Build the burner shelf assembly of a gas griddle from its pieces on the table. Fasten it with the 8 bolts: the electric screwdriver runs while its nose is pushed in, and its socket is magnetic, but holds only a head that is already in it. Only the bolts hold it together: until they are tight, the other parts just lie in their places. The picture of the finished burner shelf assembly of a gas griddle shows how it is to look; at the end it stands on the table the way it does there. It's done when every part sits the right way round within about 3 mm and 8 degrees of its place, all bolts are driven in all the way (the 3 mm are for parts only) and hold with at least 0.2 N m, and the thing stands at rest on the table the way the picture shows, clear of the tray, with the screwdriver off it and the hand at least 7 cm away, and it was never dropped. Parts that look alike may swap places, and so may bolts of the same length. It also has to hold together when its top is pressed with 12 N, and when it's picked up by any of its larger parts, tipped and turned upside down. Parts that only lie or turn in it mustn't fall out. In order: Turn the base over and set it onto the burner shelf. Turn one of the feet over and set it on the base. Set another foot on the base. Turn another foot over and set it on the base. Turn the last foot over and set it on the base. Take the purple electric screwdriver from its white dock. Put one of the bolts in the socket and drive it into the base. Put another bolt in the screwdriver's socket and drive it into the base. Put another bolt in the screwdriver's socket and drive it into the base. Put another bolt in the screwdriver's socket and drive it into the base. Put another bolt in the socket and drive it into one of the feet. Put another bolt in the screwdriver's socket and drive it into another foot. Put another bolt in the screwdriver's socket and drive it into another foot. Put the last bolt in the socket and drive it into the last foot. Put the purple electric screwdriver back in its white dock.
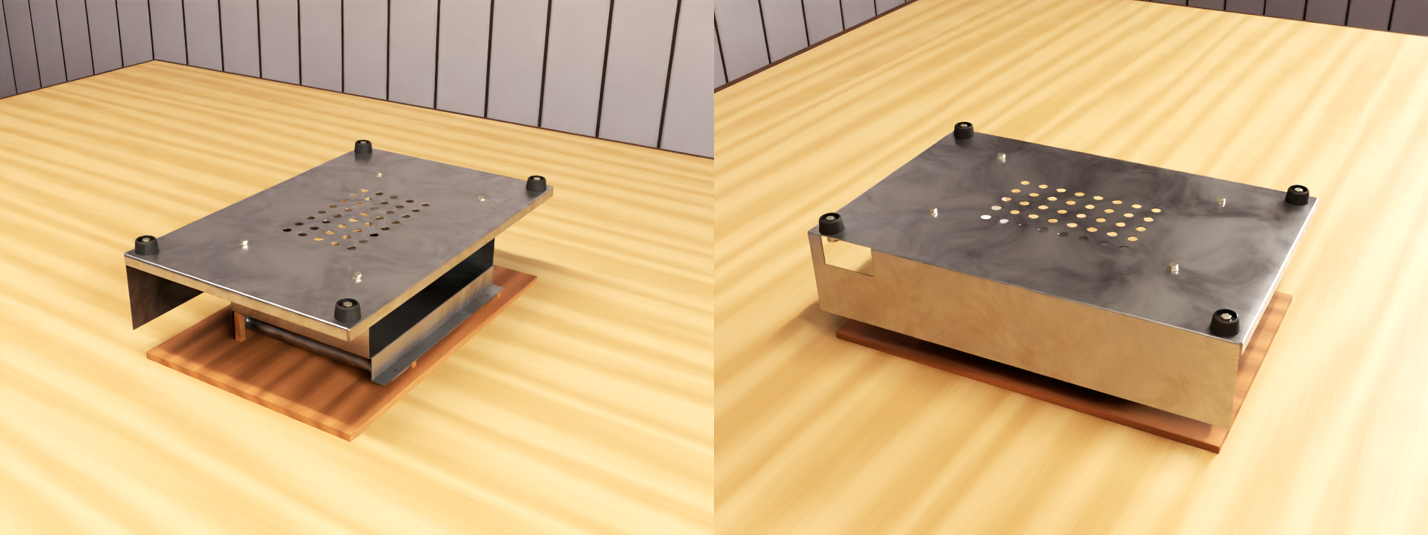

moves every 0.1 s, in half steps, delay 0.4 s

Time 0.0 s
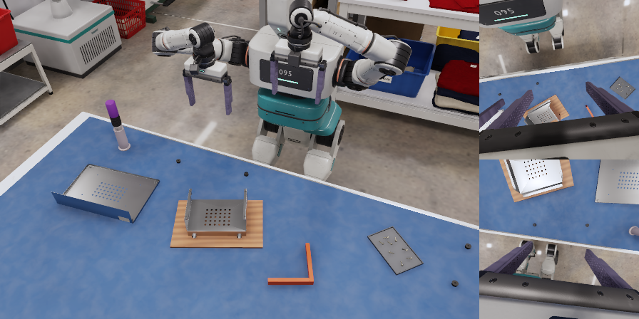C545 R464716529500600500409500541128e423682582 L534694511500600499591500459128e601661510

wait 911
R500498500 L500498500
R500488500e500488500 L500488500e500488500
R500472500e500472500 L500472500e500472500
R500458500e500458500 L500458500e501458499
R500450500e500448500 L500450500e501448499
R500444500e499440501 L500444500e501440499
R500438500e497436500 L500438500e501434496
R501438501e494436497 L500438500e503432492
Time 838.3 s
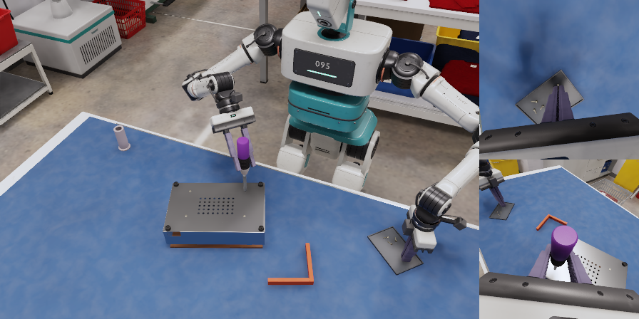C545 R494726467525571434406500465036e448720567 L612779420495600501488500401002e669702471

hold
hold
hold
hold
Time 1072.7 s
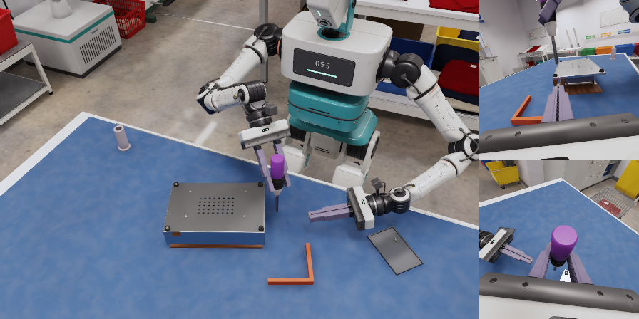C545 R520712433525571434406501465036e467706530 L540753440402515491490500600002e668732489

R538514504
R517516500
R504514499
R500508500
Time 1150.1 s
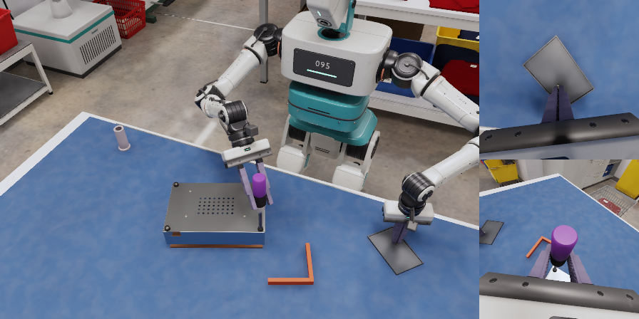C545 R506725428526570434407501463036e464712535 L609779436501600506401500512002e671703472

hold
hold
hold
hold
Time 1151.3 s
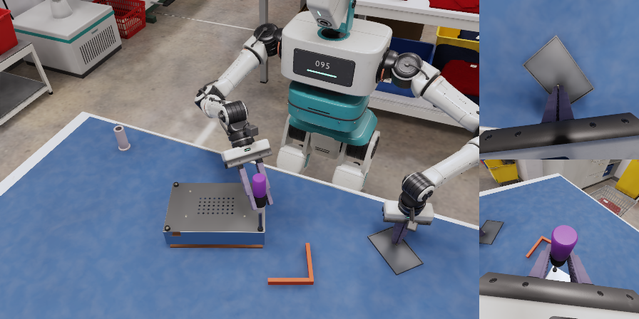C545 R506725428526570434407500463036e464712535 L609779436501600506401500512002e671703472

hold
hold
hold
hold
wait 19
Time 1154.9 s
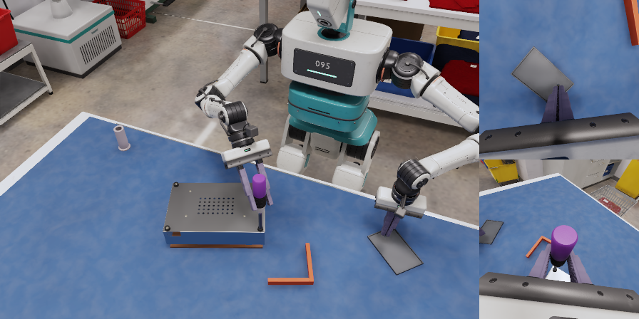C545 R506725428526570434407501463036e464712535 L596768437491600503405491531002e669702471

R500508500 L395468505483540534500
L394464506480540534500
L392464508477538534500
L390464508476536535500
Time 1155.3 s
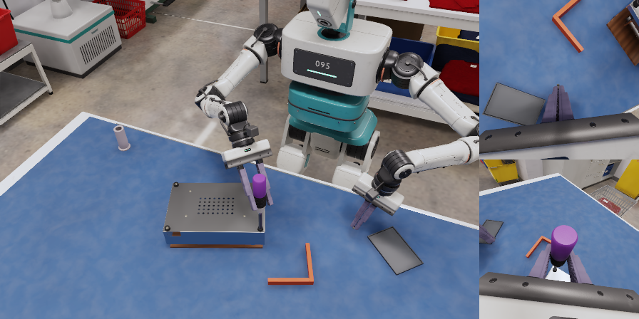C545 R506725428526570434407500463036e464712536 L573761438470595499424477561002e663705467

R500508500 L390466508474534537500
L391472509473532538500
R500508500 L390480514474528539500
L387488519474522539500
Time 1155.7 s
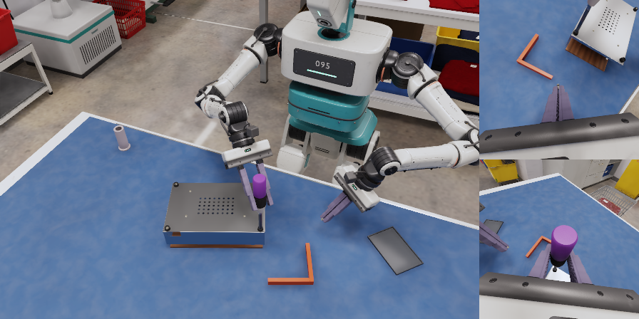C545 R506726428526570434407500463036e464713536 L549753440446584497453473584002e657708464

R500508500 L388492521474514539500
L395498525476508541500
L407510522477504537500
L426520519479500530500
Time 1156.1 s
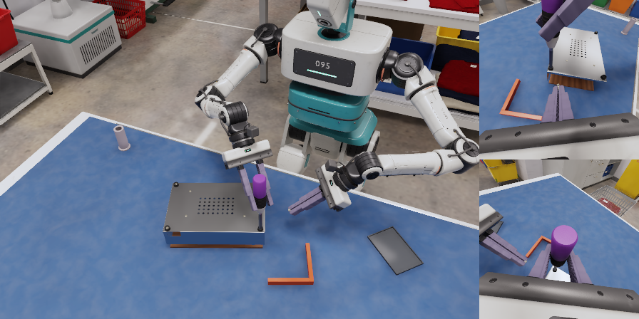C545 R506726428526570434407500463036e464713536 L524748443424565498481482597002e648715463

L457528514487498518500
L484532507496498507500
L497528500
L500520497500500500500
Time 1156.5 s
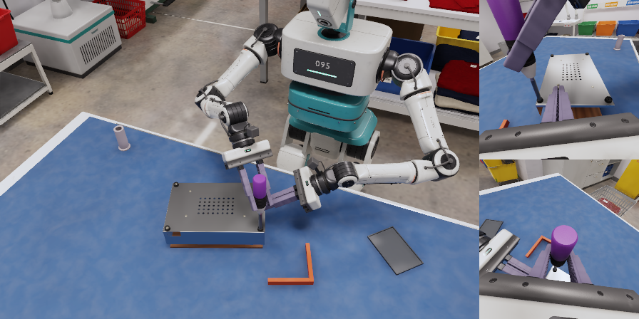C545 R506726428526570434407500463036e464713536 L502748448409541493491497600002e638727466

L501512499
L503508497
hold
hold
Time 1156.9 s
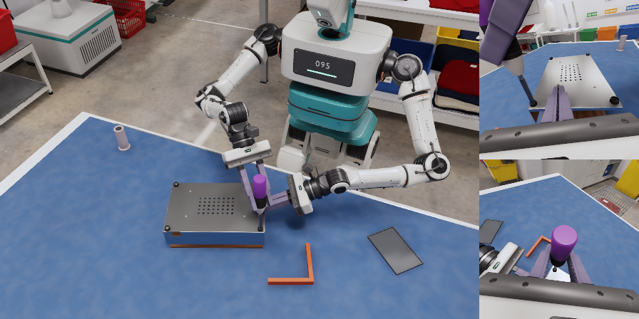C545 R506726428526570434407500463036e464713536 L498754449407535491490500600002e634733470

hold
hold
hold
hold
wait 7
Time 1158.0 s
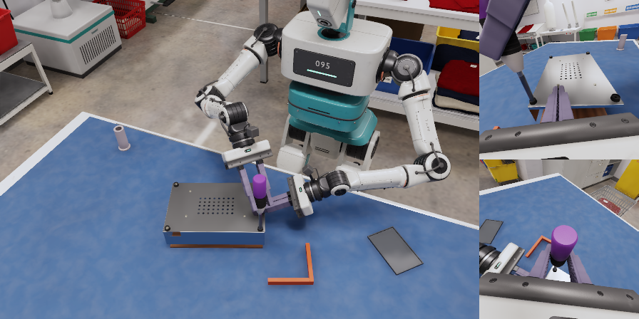C545 R506726428526570434407500463036e464713536 L498755449407535491490500600002e635733470

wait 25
R499502499
R499494499
R500488500
R501482501
R503468503
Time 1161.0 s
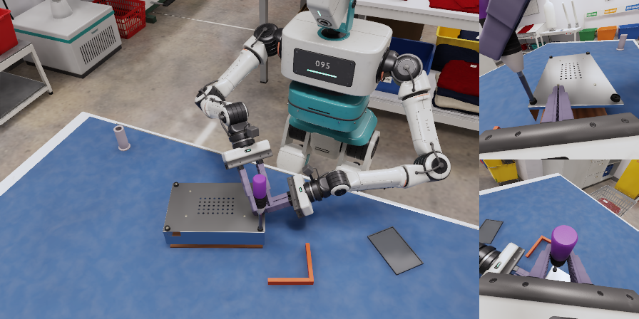C545 R506726428526570434407500463036e464713536 L498755449407535491490500600002e635733470

R503452503
R503462500 L501496499
L504484499501500499500e503486492
R500494500 L520472500506504497500
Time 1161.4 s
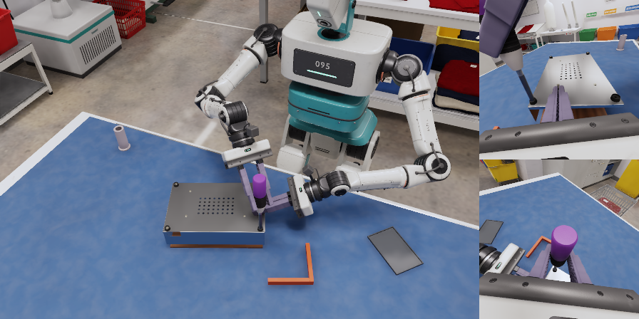C545 R506725428526570434407500463036e464712535 L498755449407535491491500600002e635733470

L544466499510512493500
R504490501 L569474496511514494500
R513480501 L589486493510514499500
R537472506 L595500488504510507500
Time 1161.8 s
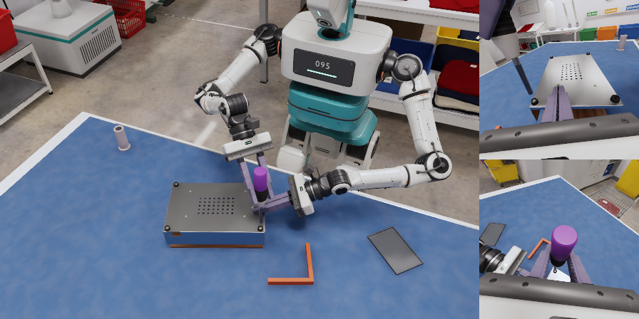C545 R506719428526571434407500463036e464708533 L499753448407536492491499600002e635732469

R565474515500502500500 L591510478497504517500
R586480516 L588518472491496523500
R592484513 L585522469489490525500
R595486513 L574520475490486524500
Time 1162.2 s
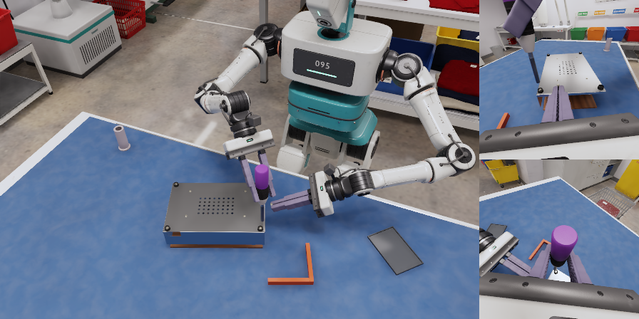C545 R508716429526571434407500464036e465708533 L516748447408538503500492600002e648722466

R596490515e537488469 L559514483493486518500
R581500513 L537508489496488513500
R554510512 L514504494
R527516507
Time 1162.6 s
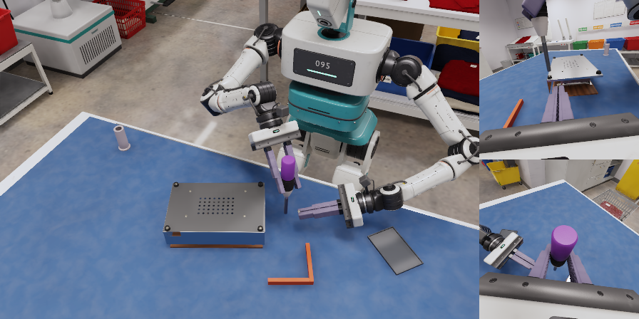C545 R527712432525571434407500465036e470706527 L535752441403523497497498600002e663728480

R511516503
R503510500
R500506500
R499504501
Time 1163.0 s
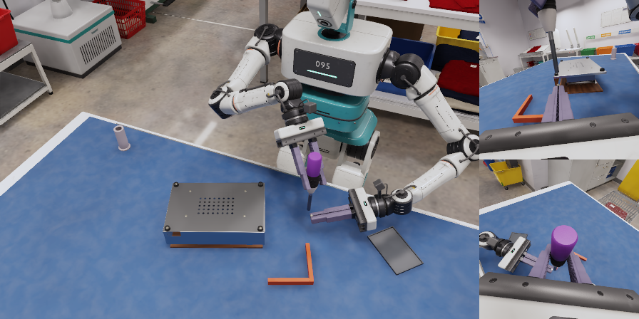C545 R542713434525571434407500464036e477705522 L542754439402515490490500600002e668734491

hold
R500500503
hold
hold
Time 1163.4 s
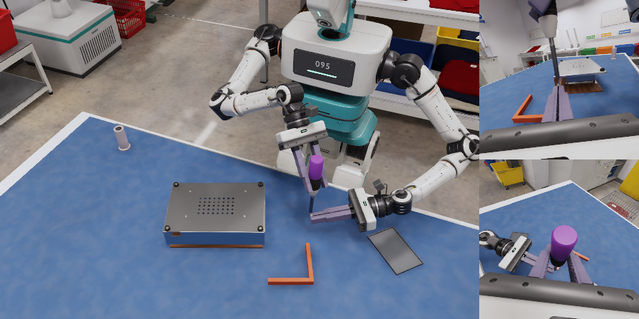C545 R543716434525571434407500464036e478707522 L541754439402515490490500600002e668734490

R500498500
hold
hold
hold
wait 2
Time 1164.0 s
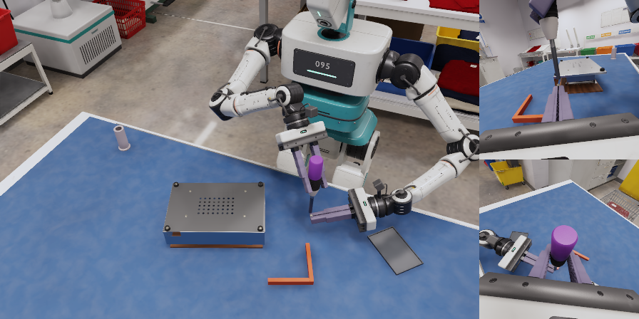C545 R543716435525571434407500464036e478707523 L541754439402515490490500600002e668734490

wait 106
R501504499
R504512499
R504514499
R503512500 L501498501
R500512500
R499510499
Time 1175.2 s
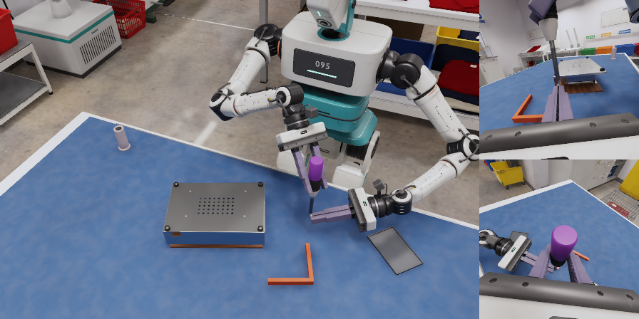C545 R543717434525571434407500464036e478707523 L541754439402515490490500600002e668734490

R499510499
R500508500
R500508503
hold
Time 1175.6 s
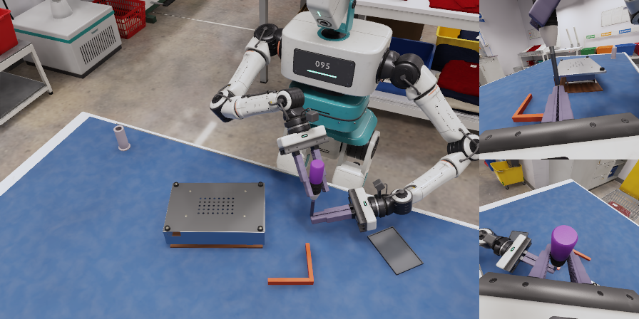C545 R544720434526570434407501464036e478709523 L542754440402516490490500600002e668734490

R500510500
R499510499
hold
R499508501
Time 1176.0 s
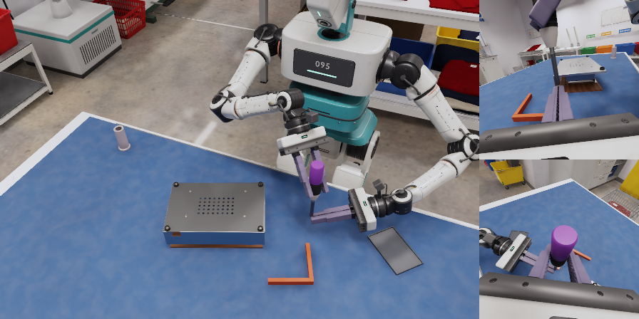C545 R544720434526570434407500464036e478710523 L542754440402516490490500600002e668734490

hold
hold
R500504500
R501498501
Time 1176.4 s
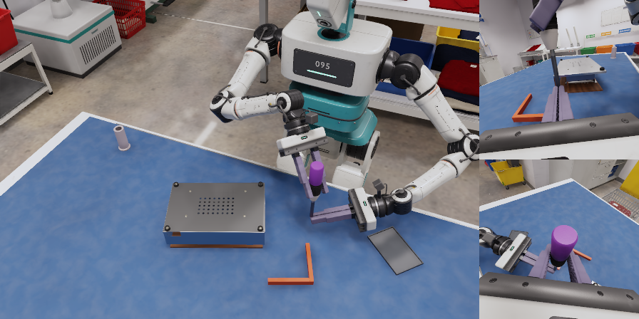C545 R544721434526570434407501464036e478710524 L542754440402516490490500600002e668733490

R501496501
R503496503
R503498503
hold
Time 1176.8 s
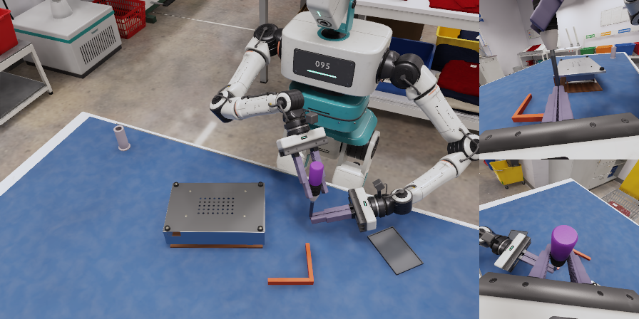C545 R543721434525570434407500464036e478710524 L542754440402516491491500600002e668733490

hold
R501498501
hold
hold
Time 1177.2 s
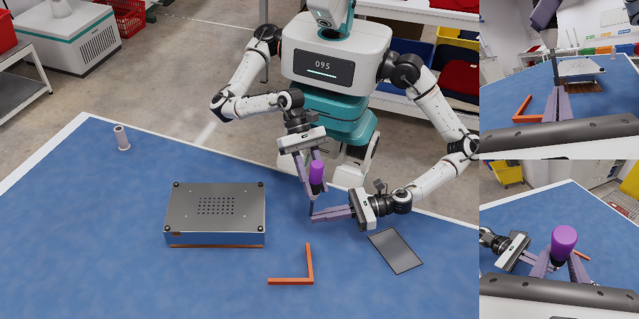C545 R544720434525570433407499464036e478710523 L542754440402515491490500600002e668734490

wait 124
L497502500500500500518
hold
R501498501
L500500500
hold
hold
